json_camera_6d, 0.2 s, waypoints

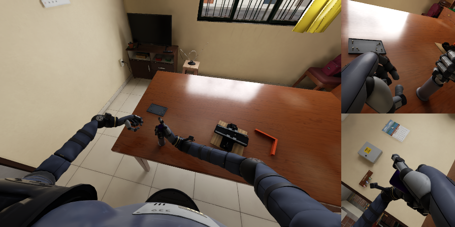R -101 96 597, -91 1 -42, -23 -85 47, 0, tips 65 96 78, 21 34 70, 6 31 58, -11 28 52, -28 39 68. L -180 85 693, 75 62 22, -41 70 -59, 3, tips 18 -34 106, 18 -60 108, 6 -43 74, -10 -40 66, -21 -39 59. Base. Head 9 50. Camera 695, 0 -64 -77
{"right": {"position": [-0.101, 0.096, 0.597], "rotation": [0.352, -0.527, -0.773, -0.233, -0.850, 0.473], "gripper": 0.000, "thumb": [0.065, 0.096, 0.078], "index": [0.021, 0.034, 0.070], "middle": [0.006, 0.031, 0.058], "ring": [-0.011, 0.028, 0.052], "little": [-0.028, 0.039, 0.068]}, "left": {"position": [-0.180, 0.085, 0.693], "rotation": [0.520, -0.352, -0.778, -0.408, 0.698, -0.588], "gripper": 0.003, "thumb": [0.018, -0.034, 0.106], "index": [0.018, -0.060, 0.108], "middle": [0.006, -0.043, 0.074], "ring": [-0.010, -0.040, 0.066], "little": [-0.021, -0.039, 0.059]}, "base": [0.000, 0.000, 0.000], "head": [0.163, 0.873]}

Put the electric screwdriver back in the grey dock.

{"right": {"position": [-0.099, 0.094, 0.599], "rotation": [0.343, -0.532, -0.774, -0.230, -0.847, 0.480], "gripper": 0.000, "thumb": [0.064, 0.096, 0.079], "index": [0.021, 0.035, 0.067], "middle": [0.006, 0.033, 0.057], "ring": [-0.011, 0.029, 0.050], "little": [-0.028, 0.039, 0.067]}, "left": {"position": [-0.180, 0.086, 0.692], "rotation": [0.521, -0.351, -0.778, -0.409, 0.697, -0.588], "gripper": 0.002, "thumb": [0.018, -0.035, 0.106], "index": [0.018, -0.059, 0.108], "middle": [0.006, -0.044, 0.074], "ring": [-0.010, -0.041, 0.066], "little": [-0.021, -0.039, 0.059]}, "base": [0.000, 0.000, 0.000], "head": [0.161, 0.873]}
